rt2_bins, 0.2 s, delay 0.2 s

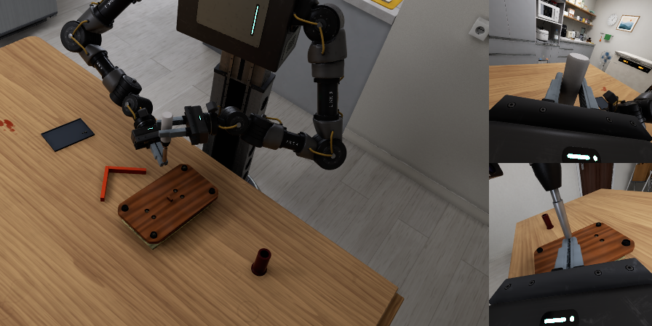R 455 -13 155, 56 80 -21, 82 -57 0, 3. L 470 -14 305, 66 -75 -5, -75 -66 0, 30. Base. Camera 1307 457 1250, -66 -17 -73, -42 89 17

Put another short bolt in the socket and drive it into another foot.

0 128 128 128 128 128 128 218 128 128 128 128 128 128 255 128 128 128
